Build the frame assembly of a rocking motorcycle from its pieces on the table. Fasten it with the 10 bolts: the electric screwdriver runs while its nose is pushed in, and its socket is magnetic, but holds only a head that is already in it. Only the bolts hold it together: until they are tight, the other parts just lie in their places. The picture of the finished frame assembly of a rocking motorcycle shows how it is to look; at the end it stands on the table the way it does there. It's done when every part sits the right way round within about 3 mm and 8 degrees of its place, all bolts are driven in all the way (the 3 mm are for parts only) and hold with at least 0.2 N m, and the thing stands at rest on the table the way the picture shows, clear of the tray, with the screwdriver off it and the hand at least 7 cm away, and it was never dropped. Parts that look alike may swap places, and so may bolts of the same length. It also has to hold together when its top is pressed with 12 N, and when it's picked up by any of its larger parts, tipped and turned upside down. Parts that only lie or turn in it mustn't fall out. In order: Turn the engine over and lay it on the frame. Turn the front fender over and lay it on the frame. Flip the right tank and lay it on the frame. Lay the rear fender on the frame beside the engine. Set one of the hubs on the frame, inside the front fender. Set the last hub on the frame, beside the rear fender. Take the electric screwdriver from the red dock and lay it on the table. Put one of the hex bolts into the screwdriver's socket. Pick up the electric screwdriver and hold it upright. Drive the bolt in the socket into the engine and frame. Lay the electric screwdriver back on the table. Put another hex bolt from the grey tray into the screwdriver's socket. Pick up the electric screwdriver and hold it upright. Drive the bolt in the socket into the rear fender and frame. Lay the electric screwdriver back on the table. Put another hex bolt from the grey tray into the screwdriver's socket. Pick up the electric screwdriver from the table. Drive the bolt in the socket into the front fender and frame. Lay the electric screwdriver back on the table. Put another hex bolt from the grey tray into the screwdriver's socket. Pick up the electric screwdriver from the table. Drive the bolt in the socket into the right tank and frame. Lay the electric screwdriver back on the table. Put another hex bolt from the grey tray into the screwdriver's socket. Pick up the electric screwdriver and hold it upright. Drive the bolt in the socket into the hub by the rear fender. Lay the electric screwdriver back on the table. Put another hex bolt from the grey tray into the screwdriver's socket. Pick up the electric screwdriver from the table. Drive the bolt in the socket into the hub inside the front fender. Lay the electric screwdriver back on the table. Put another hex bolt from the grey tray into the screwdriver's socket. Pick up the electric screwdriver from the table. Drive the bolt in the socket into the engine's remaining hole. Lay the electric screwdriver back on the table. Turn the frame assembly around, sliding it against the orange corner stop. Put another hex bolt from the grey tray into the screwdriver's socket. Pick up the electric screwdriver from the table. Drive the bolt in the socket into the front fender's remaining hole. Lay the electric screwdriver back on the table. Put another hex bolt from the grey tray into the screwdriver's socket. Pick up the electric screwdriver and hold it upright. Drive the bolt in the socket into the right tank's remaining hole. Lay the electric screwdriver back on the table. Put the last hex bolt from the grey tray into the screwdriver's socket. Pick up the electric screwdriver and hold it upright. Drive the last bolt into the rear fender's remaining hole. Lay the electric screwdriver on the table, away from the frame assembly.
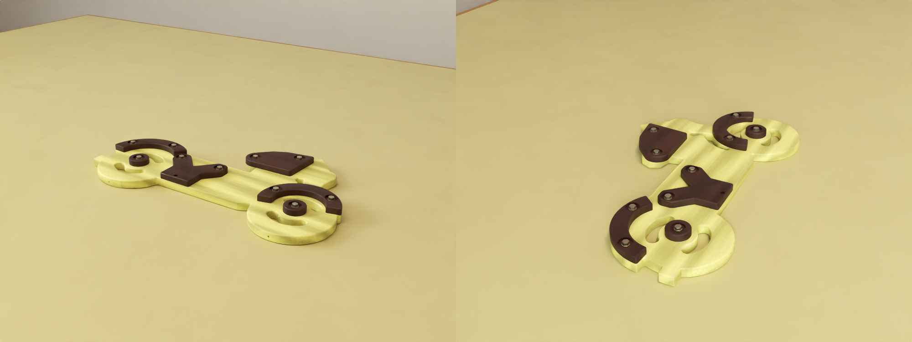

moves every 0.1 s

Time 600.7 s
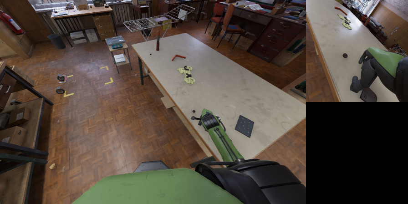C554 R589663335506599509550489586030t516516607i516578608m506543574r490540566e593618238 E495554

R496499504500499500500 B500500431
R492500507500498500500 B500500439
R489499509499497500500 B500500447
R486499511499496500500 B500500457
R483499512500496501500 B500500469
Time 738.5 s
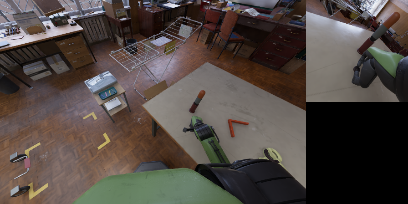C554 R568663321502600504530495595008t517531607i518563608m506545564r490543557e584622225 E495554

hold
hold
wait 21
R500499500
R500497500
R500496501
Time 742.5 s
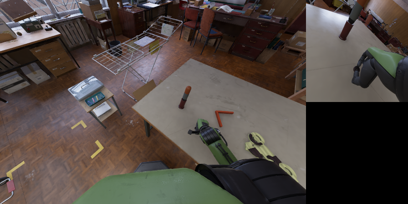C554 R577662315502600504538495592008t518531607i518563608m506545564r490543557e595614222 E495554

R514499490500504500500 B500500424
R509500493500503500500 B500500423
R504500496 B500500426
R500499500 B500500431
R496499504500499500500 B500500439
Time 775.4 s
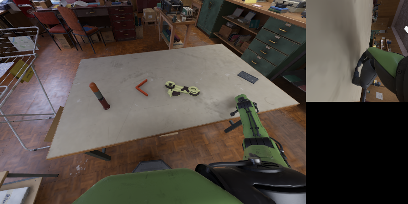C554 R670652360579562504496498600009t517531607i518563607m506545563r490543556e604602271 E495554

R500495501503503503500
R500494501505505505500t501506497
R500496502507507507500
R500497501508509509500
R500497501510510510500
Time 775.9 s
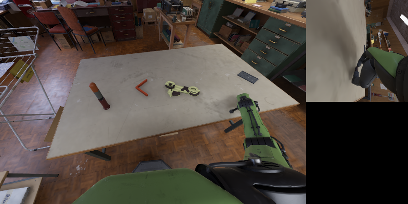C554 R669650360571570503509487599009t518530607i518563607m506545563r490543556e605601271 E495554

R501497501510510510500
R501498501510510510500
R501498502510510510500
R501498502510511510500
R501498501510511510500
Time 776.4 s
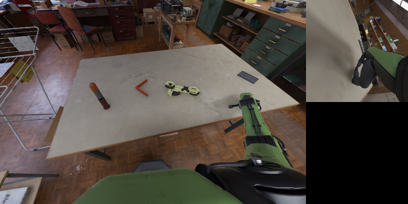C554 R669650361557582504531474591009t518530607i518563607m506545563r490543556e605600272 E495554

R500498501511510510500
R500498501511510510500
R500499501510511510500
R501499501510511510500
R500499501510511510500
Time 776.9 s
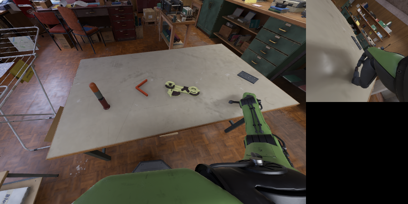C554 R669650362543590511553465577009t518530607i518563607m506545563r490543556e605599273 E495554

R500499500510511510500
R500499501510511510500
R501499501510511509500
R500499501510511509500
R500499500510511509500
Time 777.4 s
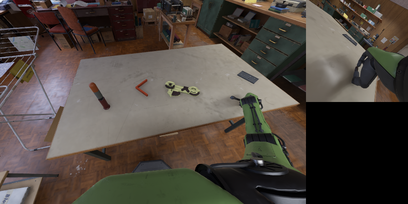C554 R669649363529593521573464558009t518530607i518563607m506545563r490543556e605599274 E495554

R500499500511511509500
R500499501511511509500
R500499501510511509500
R499500501510511509500
R499500500510512509500
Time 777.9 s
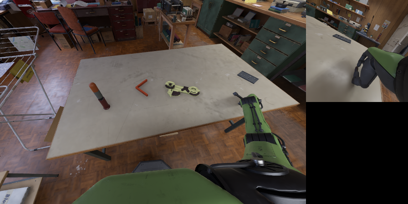C554 R668649364520592532587468538009t518530607i518563607m506545563r490543556e605599274 E495554

R500500500510512509500
R500499501510511509500
R500500501510511509500
R499501501511512509500
R499501501511512509500
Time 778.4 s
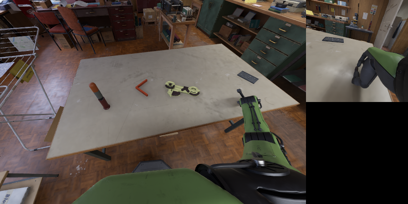C554 R668649365513587548597480510009t518530607i518563607m506545563r490543556e604599275 E495554

R499501500510511508500
R499500501510511508500
R499501501510512508500
R499501501509511508500
R499501501508510507500
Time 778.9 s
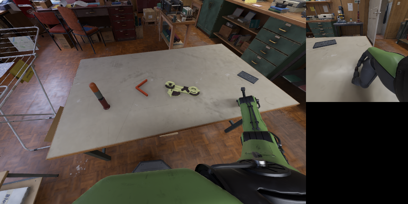C554 R668650365511579560599495488009t518530607i518563607m506545563r490543556e603599276 E495554

R499500501507508505500
R500500500505506504500
R500500500503503502500
hold
hold
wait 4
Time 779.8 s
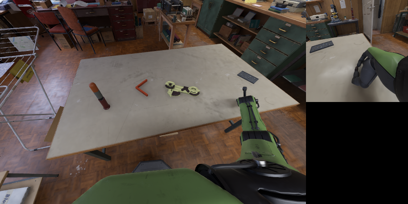C554 R668650366512576564598501481009t518530607i518563607m506545563r490543556e603599277 E495554

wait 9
R500501500
hold
R499502500501499500500
hold
R500502499
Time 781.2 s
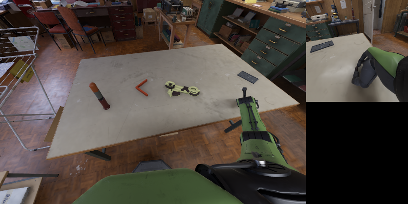C554 R667650366511575565598501482009t518530607i518563607m506545563r490543556e603600277 E495554

hold
hold
Rt500505498
R500501500t500502499i500497499
Rt500499500i500501500
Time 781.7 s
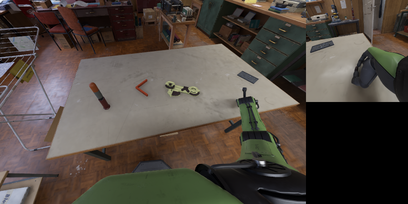C554 R668650366511575565598501482009t518530607i518563607m506545563r490543556e603600277 E495554

Rt500498500i500502500
Rt500497500i500504500
Rt499494500i499506500m500499504r500499503
Ri499505501m500498507r500497506
Rm500498507r500497507
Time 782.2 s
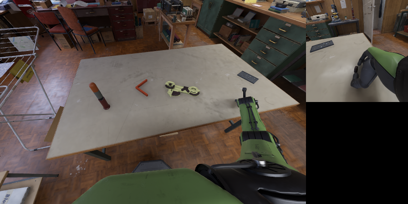C554 R668651366511575565598501482017t517524606i518569608m506543568r490541560e603600277 E495554

Ri499502500m500500506r500499506
Rm500501504r500500504
Rm500501503
hold
Rm500500501r500500501
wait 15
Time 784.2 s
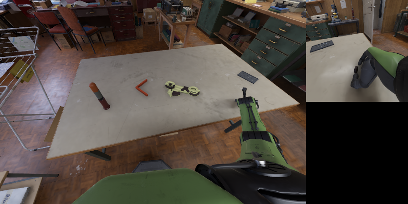C554 R668651366511575565598501482019t517523607i517571607m506544574r490540566e603600277 E495554

R500500501499499500500
R500498503496498499500
R500496505492497498500
R501494508489496499500
R501495509487495500500
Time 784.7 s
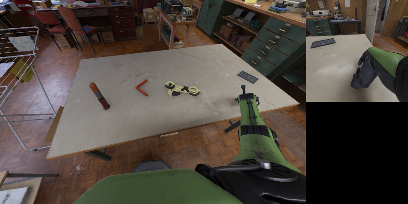C554 R668649368510582556599497487019t517523607i517571607m506544574r490540566e601597282 E495554

R501496509489494500500
R500498506492495500500
hold
R500499500499499500500
hold
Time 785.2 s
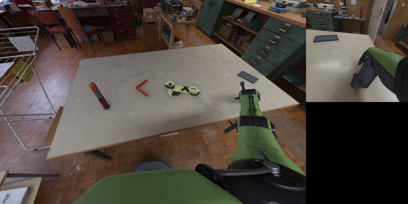C554 R668649370507588548600496493019t517523607i517571607m506544574r490540566e600592289 E495554

Rt500505500i500495501
hold
Ri500495500
Ri501494500
Rt500501500i501494500
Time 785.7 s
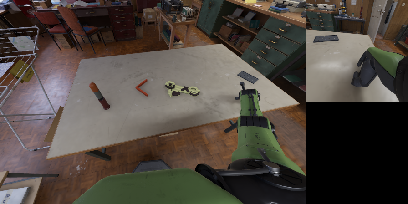C554 R668649370507587548600496493010t517529607i518563608m506544574r490540566e600592289 E495554

Rt501502500i501495500
Rt500503500i500494500
Rt500504500
Rt500504500
Rt500504499i500499499
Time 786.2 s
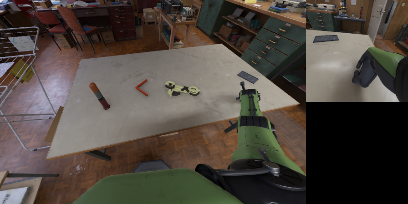C554 R668649370507587548600496493002t517533607i518557609m506544574r490540566e600592289 E495554

hold
Rt500503500
Rt500499500i500498499
Rt501502498i501496498m500500498r500500497
Rt500504497i501494497m500500497
R500500499498499500500m500500497r500500497
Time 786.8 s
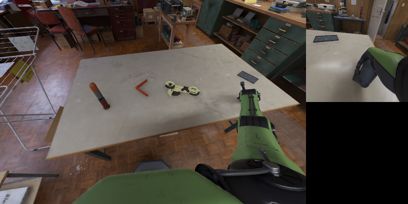C554 R668649370507588548600496493000t518538604i519552606m506543571r490541563e600592289 E495554

R500500498496499500500t500503499m500500497r500500497
R499500497496499500500t500499502i499505503m500500502r500500503
R499500497496499500500m500500502
R499499496495499500500i499504502
R499499497495499500500t500499501m500500502
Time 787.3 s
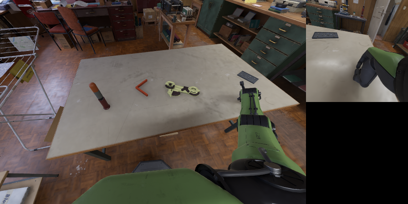C554 R668649368506591541600496495000t518538606i519556608m506543572r490540566e600591290 E495554

R499499497495499500500
R499500497496498500500m500500502
R500500496496498500500
R500500496496498500500
R499499497496499500500
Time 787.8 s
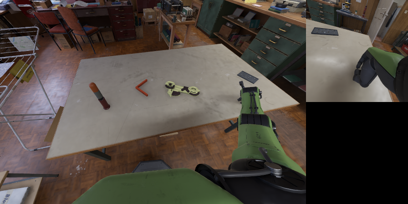C554 R668649366505594534600495498000t518537606i518557608m506543574r490541566e600591291 E495554

R499499497496499500500
hold
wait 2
R499500500
hold
hold
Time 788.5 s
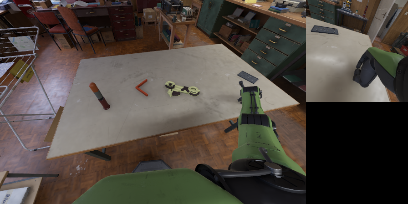C554 R667649366505595531600495499000t518537606i518557608m506543574r490541566e600591291 E495554

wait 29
Rt500497500i500503500
R499497499498501500500t500490501i499511500
R497493497496502501500t499487501i498513500
R494489494494503502500t499491500
R492487492493504502500t499494500
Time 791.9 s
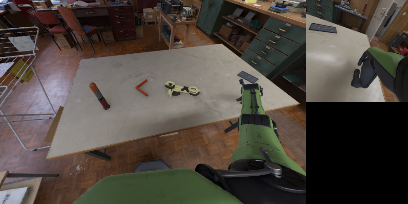C554 R666646364504597525600497496017t517525607i517570608m506543574r490541566e600590290 E495554

R492487491493504502500
R493488492494504502500t500499500
R495492495496503502500
R497497498498501501500
hold
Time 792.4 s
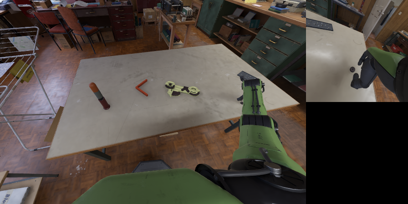C554 R663642361503598517600498491018t517524607i517570608m506543574r490541566e601590290 E495554

hold
R500500500
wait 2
B505500498
R503500498500501500500 B517500493
R507501495499502500500 B533500487
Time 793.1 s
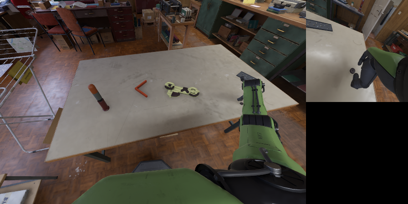C554 R664642361503598518600499491018t517524607i517570608m506543574r490541566e601590290 E495554

R511502493499503499500 B547499482
R511502492499503499500 B554499479
R509502493499502499500 B552499479
B545499482
R498498499 B532500487
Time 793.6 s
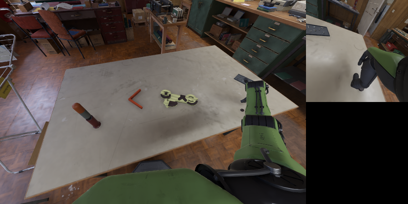C554 R668642356505599516599497487018t517524607i517570608m506543574r490541566e602589287 E495554

R493498505501498501500 B516500494
R490498507 B504500493
R496497501 B499500486
R505498494500501499500 B499500483
R506501496
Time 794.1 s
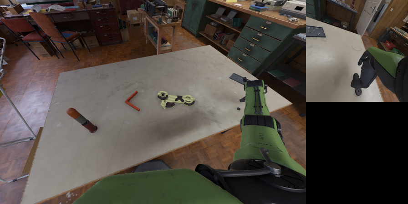C554 R667642358504599517599498488018t517524607i517570608m506543574r490541566e601590290 E495554

R497501504500499500500
R488499511501497501500
R488498509
R494499504
R498500501500499500500
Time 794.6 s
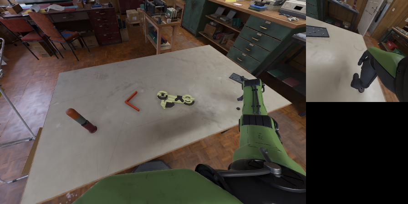C554 R663642361503598518600499491018t517524607i517570608m506543574r490541566e601590290 E495554

hold
hold
R500500500
hold
hold
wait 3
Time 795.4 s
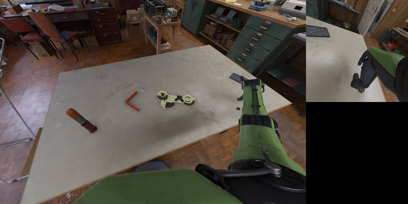C554 R663642361503598517600498492018t517524607i517570608m506543574r490541566e601590290 E495554

R498500498499500500500
R495500493497501500500
R490501487494502500500
R486501481492503500500
R483502478491503500500
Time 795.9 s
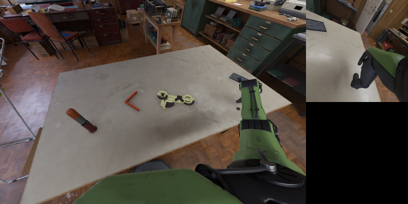C554 R659642355504600508599497489018t517524607i517570608m506543574r490541566e601593286 E495554

R483502477490503500500
R485505480492502500500
R491509488
R496511495498500501500
R499507499
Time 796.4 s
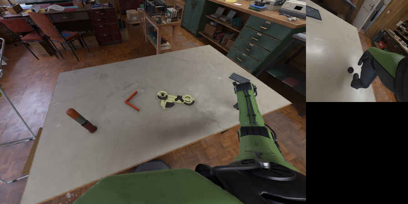C554 R654646347504600499599496487018t517524607i517570608m506543574r490541566e601598281 E495554

hold
hold
hold
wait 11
R500502501
R501506503501500501500
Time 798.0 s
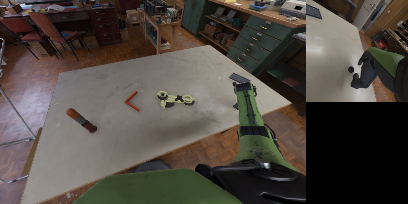C554 R654647348503600499599497487018t517524607i517570608m506543574r490541566e601598281 E495554

R503511505502499502500
R504513506502499502500
R503512504502499501500
R501510502
R500507501501500500500
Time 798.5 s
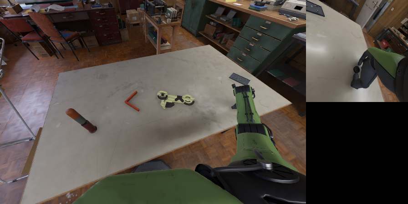C554 R655653350501600502599499488018t517524607i517570608m506543574r490541566e599598284 E495554

hold
R499501500500500500500
Rt500501500i500499500
R500501500
Rt501504499i501496499m500500498r500500499
Rt501506498i501494498m500500497r500500497
Rt501506498i501494498m500500497
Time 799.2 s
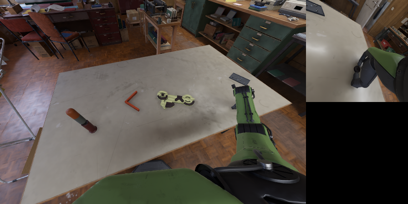C554 R655653350501600502599500488013t517527606i518567607m506543573r490541565e599598284 E495554

Rt500505499m500500497r500500497
Ri500497500m500500497r500500497
Rt500503500m500500497
Rt501504499i501496499m500500497r500500497
Rt501505499i501495499m500500497
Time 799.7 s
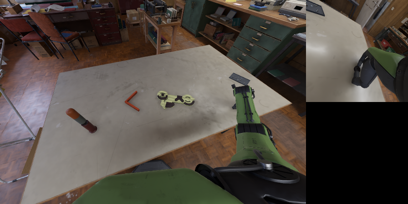C554 R655653350501600502599500488008t517531605i518564606m507544568r490541561e599598284 E495554

Rm500500497r500501497
Rm500500497r500501497
Rt501506498i501494498
Rm500501498r500501498
hold
Rm500501499r500501499
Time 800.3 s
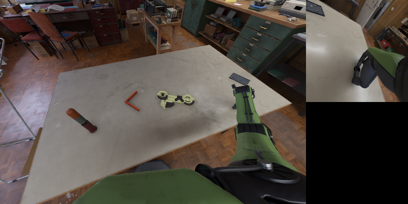C554 R655653350501600502599500488008t518531606i518563607m507545563r490542556e599598284 E495554

hold
R500497500t500505498i500495498
R500492500499500499500
R500484499499501499500t500504498
R500479499498501499500
